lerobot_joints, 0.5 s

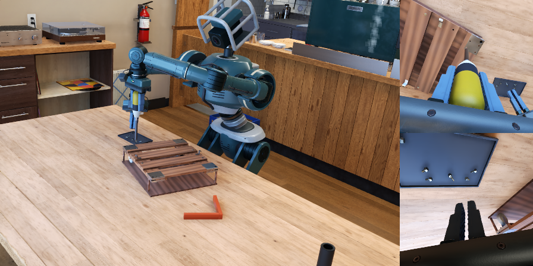R joints 50 73 -60 132 -109 61 -149, 397 -206 77, 36 36 -86, -48 86 17, 7. L joints 106 5 -88 58 -78 102 -124, 530 7 256, -1 0 -100, 1 -100 0, 35. Torso joints 301. Base. Camera 1506 1363 803, -65 -66 -36, -73 68 8
{"right_j1.pos": 50.1, "right_j2.pos": 72.8, "right_j3.pos": -59.8, "right_j4.pos": 132.0, "right_j5.pos": -109.2, "right_j6.pos": 61.0, "right_j7.pos": -149.3, "right_grip.pos": 6, "left_j1.pos": 105.8, "left_j2.pos": 4.9, "left_j3.pos": -87.6, "left_j4.pos": 58.5, "left_j5.pos": -78.1, "left_j6.pos": 101.7, "left_j7.pos": -123.9, "left_grip.pos": 32, "t1.pos": 301.3, "forward.pos": 0.0, "left.pos": 0.0, "turn_left.pos": 0.0}

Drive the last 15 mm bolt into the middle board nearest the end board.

{"right_j1.pos": 50.6, "right_j2.pos": 72.0, "right_j3.pos": -65.2, "right_j4.pos": 132.6, "right_j5.pos": -118.2, "right_j6.pos": 62.1, "right_j7.pos": -156.7, "right_grip.pos": 8, "left_j1.pos": 105.7, "left_j2.pos": 5.0, "left_j3.pos": -87.6, "left_j4.pos": 58.7, "left_j5.pos": -78.1, "left_j6.pos": 101.6, "left_j7.pos": -123.8, "left_grip.pos": 0, "t1.pos": 303.1, "forward.pos": 0.1, "left.pos": 0.0, "turn_left.pos": 0.0}
